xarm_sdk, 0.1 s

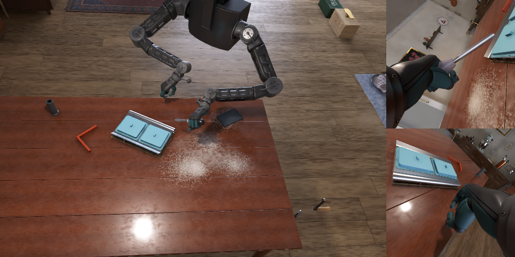R 441 -29 94, 1 0 -100, 87 -50 1, 3, tips 17 34 106, 18 60 108, 7 44 74, -10 40 66. L 613 277 165, 55 40 -74, -84 26 -48, 0, tips 36 -63 103, 19 -35 72, 5 -34 71, -9 -30 65. Base. Camera 1426 693 1419, -53 -28 -80, -56 83 8
right.set_servo_cartesian([440.6, -29.3, 94.1, 179.7, -0.3, 60.1])
right.set_gripper_position(23)
right.move_thumb(17.2, 34.2, 106.3)
right.move_index(18.4, 59.9, 107.8)
right.move_middle(6.6, 43.6, 74.0)
right.move_ring(-10.0, 39.9, 66.1)
left.set_servo_cartesian([613.4, 277.4, 164.6, -146.9, 28.3, -90.1])
left.set_gripper_position(0)
left.move_thumb(35.7, -62.6, 103.0)
left.move_index(19.4, -34.7, 71.5)
left.move_middle(5.2, -33.6, 70.5)
left.move_ring(-9.0, -30.5, 65.1)
base.move(0.0, 0.0, 0.0)

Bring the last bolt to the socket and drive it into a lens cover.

right.set_servo_cartesian([440.7, -28.8, 94.1, 179.7, -0.3, 60.1])
right.set_gripper_position(21)
right.move_thumb(17.3, 34.4, 106.4)
right.move_index(17.5, 59.6, 107.7)
right.move_middle(6.3, 42.8, 73.4)
right.move_ring(-10.0, 40.3, 65.5)
left.set_servo_cartesian([613.4, 277.4, 165.5, -147.1, 28.2, -90.1])
left.move_thumb(34.1, -65.2, 101.6)
left.move_index(20.9, -43.8, 57.1)
left.move_middle(5.3, -44.5, 60.5)
left.move_ring(-9.6, -40.4, 53.0)
base.move(0.0, 0.0, 5.0)
